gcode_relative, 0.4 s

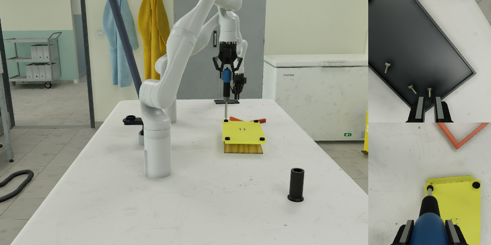R 342 131 1034, -1 0 -100, 99 -17 -1, 37. L 470 750 803, 0 0 -100, 60 80 0, 11. Camera 166 -1569 1303, -1 96 -28, 100 1 -1

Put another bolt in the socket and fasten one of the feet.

T1 G91 G1 X1.2 Y-0.5 Z-3.3 A0.0 B0.0 C0.0 S0.0
T2 G91 G1 X0.0 Y0.0 Z0.0 A0.0 B0.0 C0.0 S10.9
